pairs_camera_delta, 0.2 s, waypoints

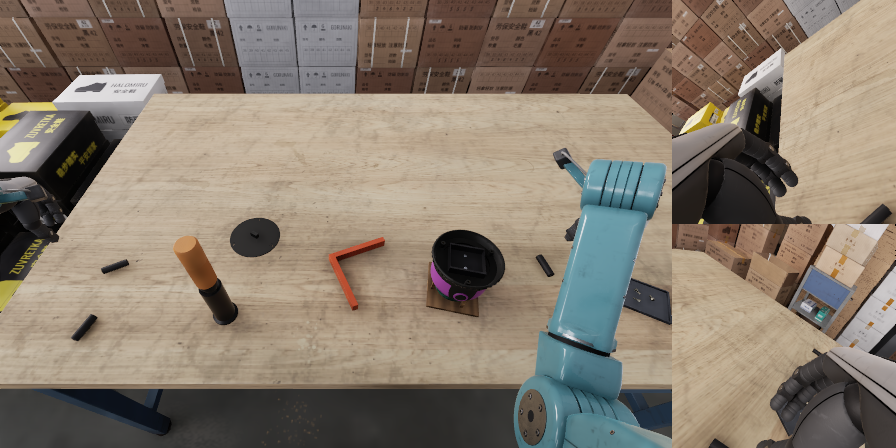R 438 18 578, -1 43 90, 99 -11 6, 30, tips 15 25 124, 24 69 126, 6 69 125. L -510 5 590, 0 65 76, 45 68 -58, 30, tips 15 -24 124, 24 -69 126, 7 -70 125. Base. Head 0 50. Camera 609, 0 -64 -77

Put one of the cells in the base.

R: position x=+0 y=+21 z=+25 rotation rx=+0.2 ry=+0.1 rz=-0.2 grip=+1 thumb thumb_x=+0 thumb_y=+0 thumb_z=+0 index index_x=+0 index_y=+0 index_z=+0 middle middle_x=+0 middle_y=+0 middle_z=+0 | L: position x=+0 y=+21 z=+24 rotation rx=-0.1 ry=+0.0 rz=+0.0 grip=-1 index index_x=+0 index_y=+0 index_z=+0 middle middle_x=+0 middle_y=+1 middle_z=+0
